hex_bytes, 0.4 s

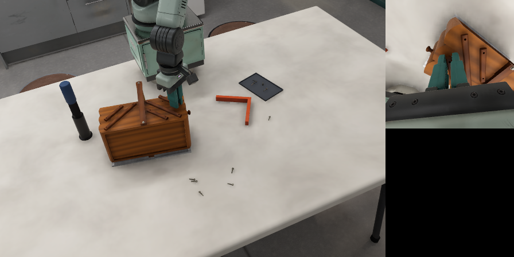R -110 745 870, 0 100 0, -57 0 -82, 11. Camera 920, -5 70 71, 100 8 0

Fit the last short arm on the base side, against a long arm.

8077FF827800800800FEE
